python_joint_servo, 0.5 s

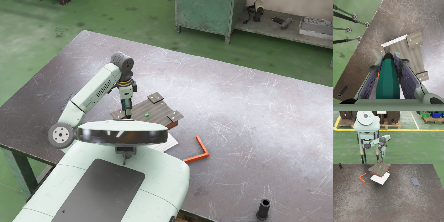R joints -91 112 62 102 61 111 -148, 571 232 321, -1 -1 -100, 80 59 -1, 27. Torso joints 616. Base. Camera -469 -399 1448, 67 29 -69, 39 -92 -1
arm.servo_j([-1.582, 1.952, 1.081, 1.774, 1.059, 1.934, -2.590])
arm.gripper.move(0.027)
torso.move(0.616)
base.move(0.000, 0.000, 0.000)

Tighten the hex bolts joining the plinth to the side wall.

arm.servo_j([-1.582, 1.950, 1.083, 1.777, 1.060, 1.932, -2.592])
arm.gripper.move(0.000)
